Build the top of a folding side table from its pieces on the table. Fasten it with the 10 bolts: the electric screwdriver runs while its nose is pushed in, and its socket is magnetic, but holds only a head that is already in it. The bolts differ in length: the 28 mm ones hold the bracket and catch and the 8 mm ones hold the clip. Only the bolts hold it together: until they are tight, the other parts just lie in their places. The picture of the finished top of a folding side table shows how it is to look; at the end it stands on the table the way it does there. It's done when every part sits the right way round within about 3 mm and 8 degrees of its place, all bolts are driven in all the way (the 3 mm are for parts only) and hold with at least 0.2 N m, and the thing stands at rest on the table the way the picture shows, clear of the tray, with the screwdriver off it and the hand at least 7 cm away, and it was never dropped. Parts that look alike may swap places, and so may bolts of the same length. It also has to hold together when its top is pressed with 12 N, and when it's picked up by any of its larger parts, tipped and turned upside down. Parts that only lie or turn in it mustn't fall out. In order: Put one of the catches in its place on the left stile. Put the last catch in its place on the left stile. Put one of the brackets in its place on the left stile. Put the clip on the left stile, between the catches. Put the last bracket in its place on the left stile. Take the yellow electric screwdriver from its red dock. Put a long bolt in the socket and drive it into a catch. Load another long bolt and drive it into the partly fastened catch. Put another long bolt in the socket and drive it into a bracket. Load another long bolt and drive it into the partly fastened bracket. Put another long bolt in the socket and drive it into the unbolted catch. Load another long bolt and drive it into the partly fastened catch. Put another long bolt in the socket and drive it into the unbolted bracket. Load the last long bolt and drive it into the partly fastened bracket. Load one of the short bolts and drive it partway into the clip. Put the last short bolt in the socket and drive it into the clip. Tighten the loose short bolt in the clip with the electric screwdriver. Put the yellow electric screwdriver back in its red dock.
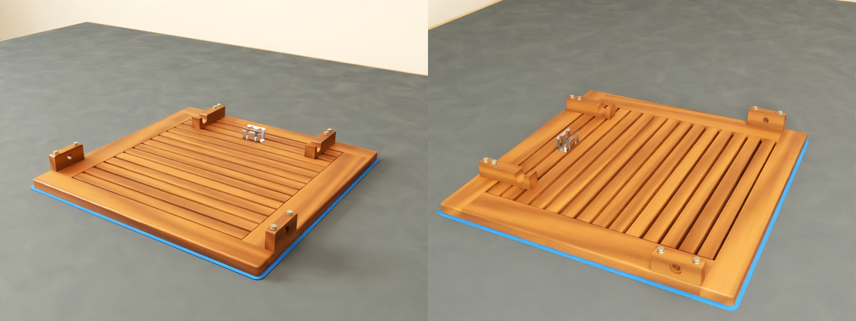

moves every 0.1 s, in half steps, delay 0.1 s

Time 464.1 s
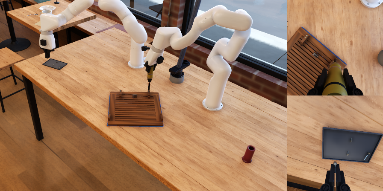C537 R344764702495598483597501476002e446665710 L521734627482597518573501568033e633642616

R555476482499432503500
R559480482498430504500
R558482480498430504500e533470519 L502508499
R558480483496430505500
R558482480495430503500 L502510499
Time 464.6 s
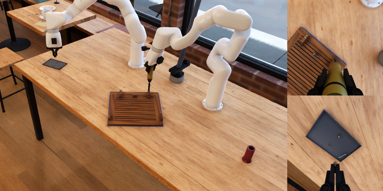C537 R359758698502598481592506538002e455656713 L521734627482597518573501568033e633642616

R557482479493430504500
R558482483491430505500
R558482480490430506500
R557484481490432506500
R558486480490432506500
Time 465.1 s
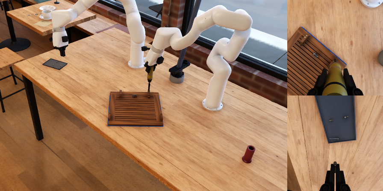C537 R374754692509597478552515584002e464650716 L521734627482597518573501568033e633642616

R560486484488430507500
R560488484488430507500
R559490485485432507500
R559486482484432508500 L503510501
R561488481484432508500 L501508502
